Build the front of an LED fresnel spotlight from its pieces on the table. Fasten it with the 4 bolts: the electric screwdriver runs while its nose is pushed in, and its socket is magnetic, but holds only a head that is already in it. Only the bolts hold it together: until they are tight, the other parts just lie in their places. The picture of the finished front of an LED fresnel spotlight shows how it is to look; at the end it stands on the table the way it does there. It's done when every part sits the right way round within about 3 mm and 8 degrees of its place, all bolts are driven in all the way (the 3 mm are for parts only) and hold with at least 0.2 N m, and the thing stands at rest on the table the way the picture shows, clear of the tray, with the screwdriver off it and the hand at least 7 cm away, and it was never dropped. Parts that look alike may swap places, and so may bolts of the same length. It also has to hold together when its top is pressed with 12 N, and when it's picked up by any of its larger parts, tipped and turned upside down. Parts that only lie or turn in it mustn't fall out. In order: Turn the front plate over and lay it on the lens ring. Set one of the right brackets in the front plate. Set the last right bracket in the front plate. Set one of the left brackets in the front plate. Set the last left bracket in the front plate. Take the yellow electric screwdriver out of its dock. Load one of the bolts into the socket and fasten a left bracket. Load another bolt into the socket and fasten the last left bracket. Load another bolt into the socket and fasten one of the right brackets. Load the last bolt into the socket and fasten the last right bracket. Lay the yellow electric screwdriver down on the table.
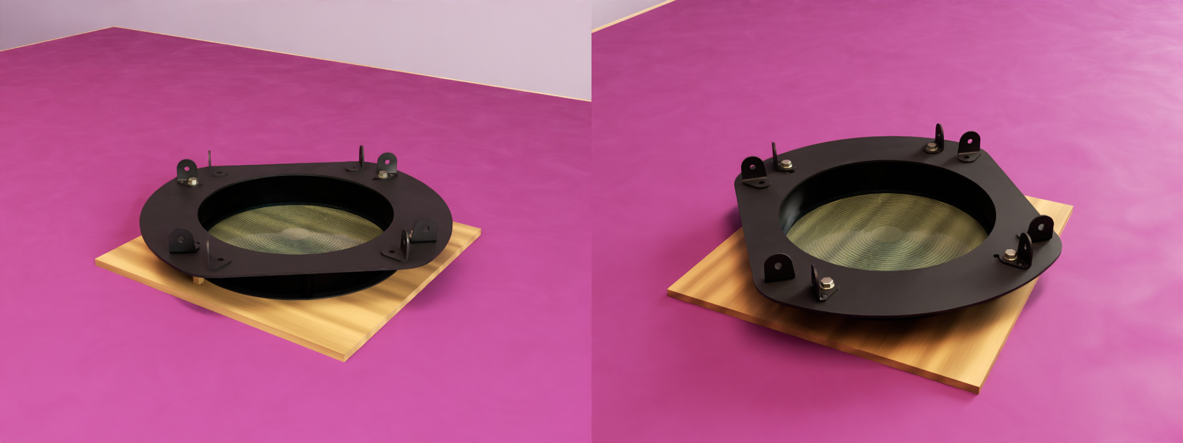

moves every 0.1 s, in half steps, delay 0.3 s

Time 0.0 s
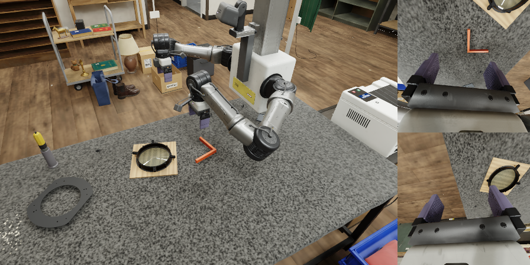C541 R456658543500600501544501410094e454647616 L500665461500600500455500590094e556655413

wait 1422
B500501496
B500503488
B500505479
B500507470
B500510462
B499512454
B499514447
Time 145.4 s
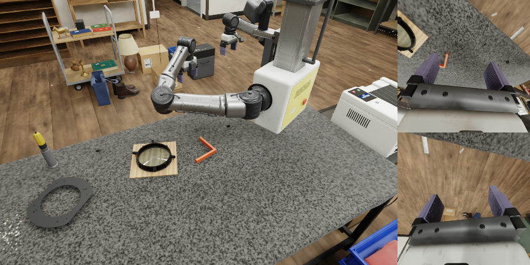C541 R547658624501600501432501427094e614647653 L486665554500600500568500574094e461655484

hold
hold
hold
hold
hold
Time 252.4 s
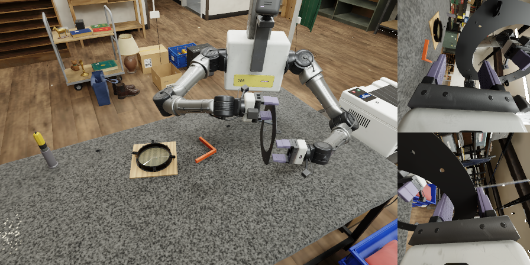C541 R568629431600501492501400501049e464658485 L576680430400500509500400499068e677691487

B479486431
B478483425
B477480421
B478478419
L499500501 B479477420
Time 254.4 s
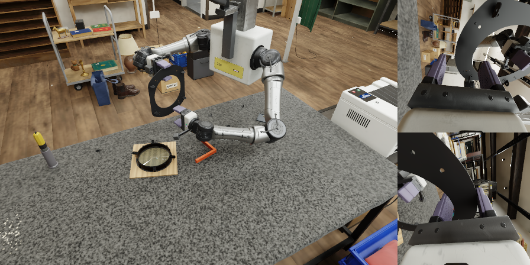C541 R467629498573501431500400500049e420658606 L473681493428500569500400499068e586691474

hold
hold
hold
hold
hold
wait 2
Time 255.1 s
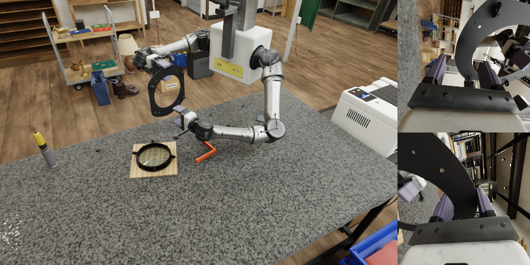C541 R467629499573501431500400500049e420658606 L473681493428500569500400499068e586691474

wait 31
L499500501
L493500507
L484500515
L477498525
L471498530
L469500532
L471500528
L474498525
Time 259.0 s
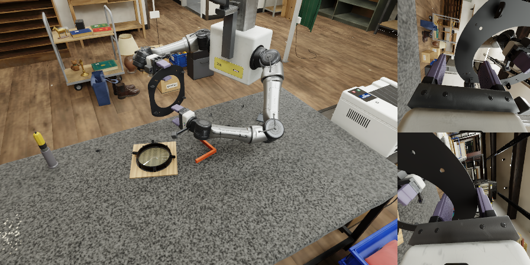C541 R467629499573501431500400500049e420658606 L470681496428500569500400499068e584692474

L478498518
L487500510
hold
hold
L500500500500500500460
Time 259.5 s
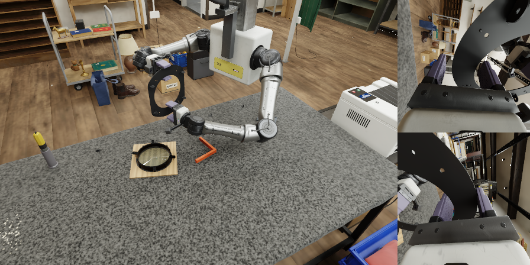C541 R467629499573501431500400500049e420658606 L463680503428500569500400499068e577693476

L500500500500500500460
L500500500500500500460
hold
L500500500500500500460
L499500499500500500460
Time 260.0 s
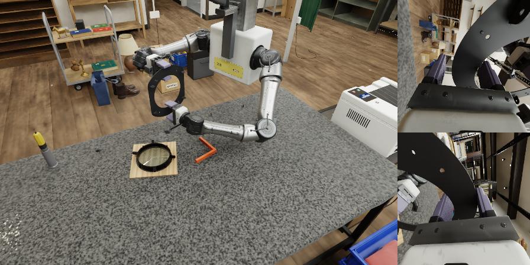C541 R467629499573501431500400500049e420658606 L463680503428500569500400499068e577693476

L500502500500500500490
L500504500500500500490
L500504500500500500490
hold
hold
hold
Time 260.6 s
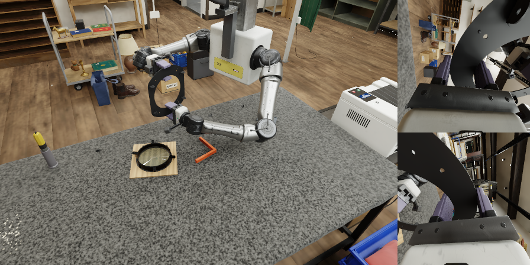C541 R467629499573501431501400499049e420658606 L463680503428499569500400499050e577693476

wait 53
R500498500500500500518
hold
hold
hold
hold
hold
R497502500
R493502504
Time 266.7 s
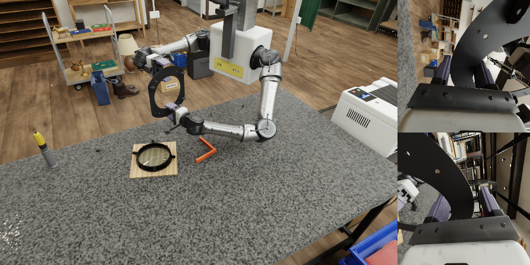C541 R467629499573501431501400500067e420658606 L463681503428500569500400499050e577693476

R486500511
R474502522
R464502532500500500460
R461508540503500503460
R462518544508500509460 L502498496499500499500
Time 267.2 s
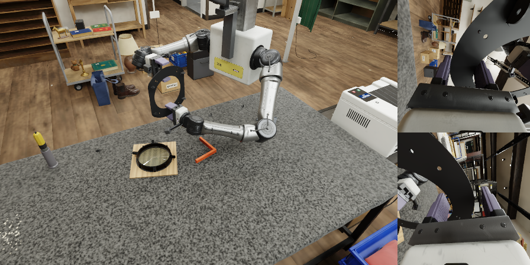C541 R465629500573501431501400500067e420658608 L463681503428500569500400499050e577693476

R466534546515500516500 L509504478492500491500
R470548547522500523460e486466555 L518510455483500483500e519452468
R472556546525500526460 L526516437477500478500
R471558545526500528465 L527516430475500477500
R470560547528498529500 L529518431475500474500
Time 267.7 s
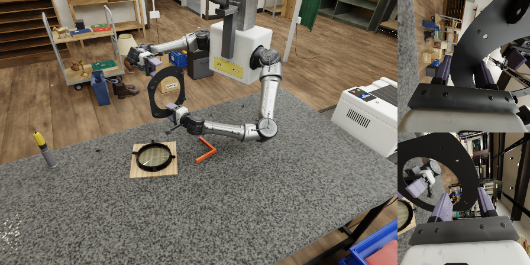C541 R456634511572512431509401492049e418658619 L464681500428505569495400503050e577691475

R470556550528498529500 L527518433475500474500
R473556550526500528500 L526520434477500475500
R473558550526500528500 L526520434477500475500
R472558549528500526500e499474534 L523520440477500475500e500454483
R472556549526500528500 L518520444477500475500
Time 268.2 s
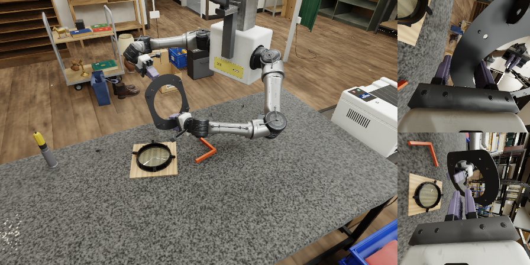C541 R449649524565544438532410470009e415650631 L471686483433537564473407525050e582677467

R472554549528500529500 L511522448477500475500
R472554549528500529500 L507524452477500475500
R472554549526500528500 L502528459475500477500
R469554549526500528500 L498530463478500477500
R470552550526500528500 L491530470478500477500
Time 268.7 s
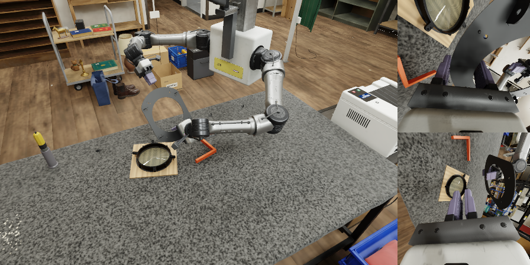C541 R442664537551572452552430451009e415645640 L476692469445565553452424544050e581666463

R469550552526500528500 L485532473478500477500
R469550554526500528500 L479532478477502478500
R469552554528500526500 L478534482478502477500
R469554552529500528500e503492511 L473534487477500475500e437480518
R469554549528500529500 L469536491475500477500
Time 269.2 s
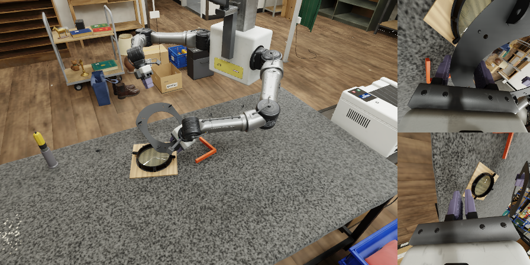C541 R434678550530591471566458438009e415643645 L474701460463586536437448558050e572660464

R470550547526500528500 L466536491477500478500
R473548547523500525500 L469536491478500477500
R479536536518500519500 L470536492479500478500
R485522522511500512500 L472536494481502483500
R493510510506500506500 L478536494485502487500
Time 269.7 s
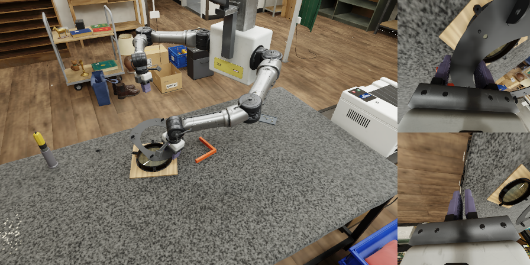C541 R426692563507600494572491431009e416642648 L467711457485598515429479567050e554656469

L485536495490500490500
R500500500 L492540497
L496536498500500500500
L499522499
hold
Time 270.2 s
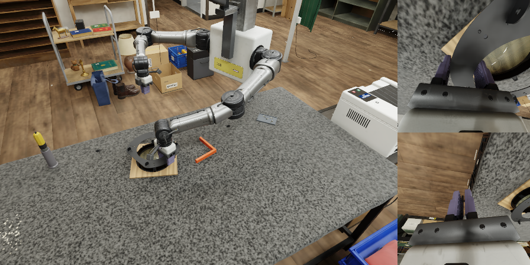C541 R423696567499600501572501431009e416643649 L462721455501600500427501569050e538658479

hold
hold
hold
hold
hold
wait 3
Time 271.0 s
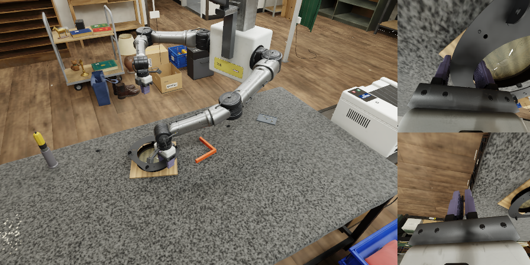C541 R423696567499600501572501431009e416643649 L462725455501600499427501569050e536661482

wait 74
L499500501
L499508501503500503500
L499516501504500504500
L499518501506500506500
L499516501
hold
L497500500
hold
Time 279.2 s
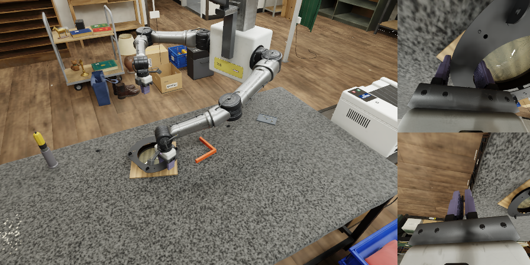C541 R423696568499600501572501431009e416643649 L462729456500600501427499569050e536663482

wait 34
L500498500
L500500500
hold
L497500500
L497500500
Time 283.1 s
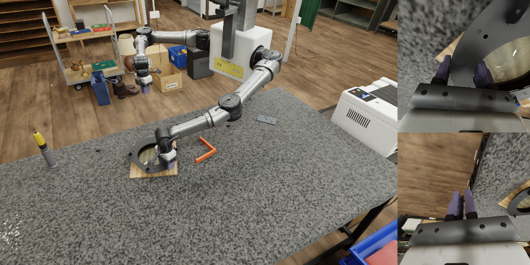C541 R423696567499600501572501431009e416643649 L462730456499600501427499569050e536664483

L497500500
L499500499
hold
hold
hold
